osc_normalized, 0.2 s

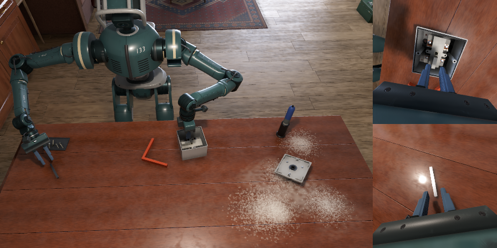R 466 -410 40, 52 38 -77, 59 -81 0, 30. L 403 263 124, 0 0 -100, 98 19 0, 22. Base. Camera 1178 235 1121, -64 2 -77, 4 100 -1

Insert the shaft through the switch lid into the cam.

[0.003, 0.002, -0.021, -0.002, -0.003, -0.005, 0.57, 0.000, 0.000, 0.000, 0.000, 0.000, 0.000, 0.59, 0.000, 0.000, 0.000]
